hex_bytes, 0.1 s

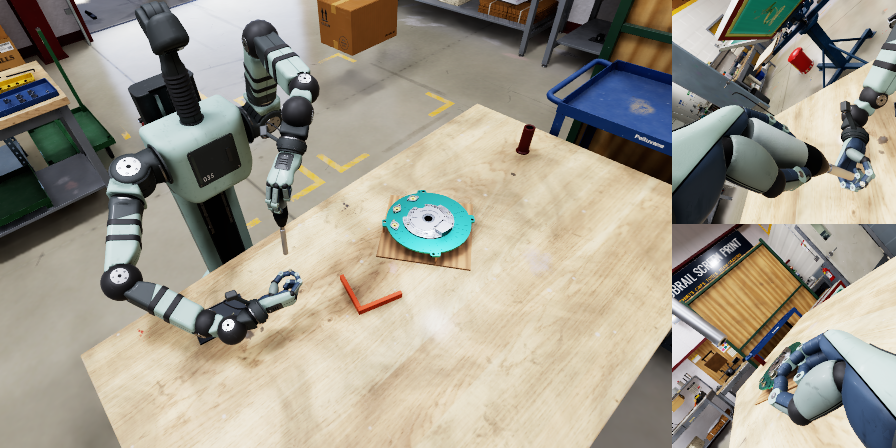R -173 837 646, 27 -17 95, 96 0 -27, 0, tips 13 34 91, 16 45 92, 6 36 57, -8 35 51. L -169 626 671, -8 98 -17, 28 19 94, 27, tips 13 -19 104, 20 -59 105, 5 -58 105, -9 -36 47. Base. Camera 983, -5 72 69, 100 7 0

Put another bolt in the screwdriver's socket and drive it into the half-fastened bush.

800800800800800800FFF7F880D7F58067F37FA80080080080080080080A8018507FF7E187EDA7800800800800800800800800800800800800800800800
